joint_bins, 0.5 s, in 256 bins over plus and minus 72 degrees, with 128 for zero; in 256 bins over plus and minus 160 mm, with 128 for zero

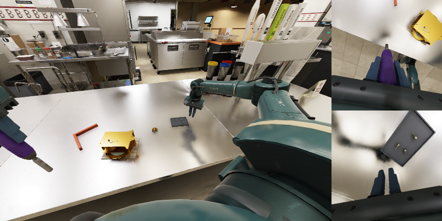R joints 84 69 -100 75 -88 74 -109, 467 -503 57, 0 0 -100, 91 41 0, 10. L joints 108 40 -86 97 -73 104 50, 449 171 310, -1 0 -100, -17 -98 0, 30. Torso joints 346. Base. Head -34 38. Camera 101 -48 526, 65 -44 -62, -56 -83 0

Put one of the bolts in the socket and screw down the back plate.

128 128 128 128 128 128 128 24 128 128 128 128 128 128 128 34 128 128 128 136 128 128
